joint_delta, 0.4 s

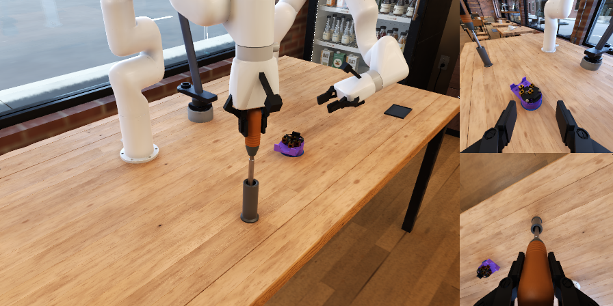R joints 8 -2 -6 113 0 68 27, 530 -319 271, 2 0 -100, -42 -91 -1, 35. L joints -30 32 32 112 42 85 -138, 460 152 154, -47 -81 -34, -87 50 0, 59. Camera 1011 -902 645, -59 62 -51, 73 69 0

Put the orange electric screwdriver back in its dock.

R497526500579503391497465
